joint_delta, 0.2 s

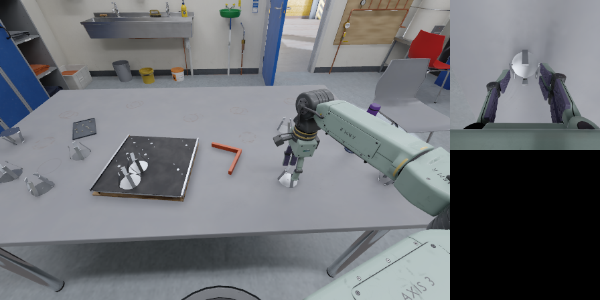R joints 78 102 -91 97 -78 88 -70, 684 -253 61, 0 0 -100, 100 -1 0, 56. Torso joints 581. Base. Camera 239 -4 558, 74 -3 -67, -4 -100 0

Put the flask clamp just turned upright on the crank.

R500500500500500500500480
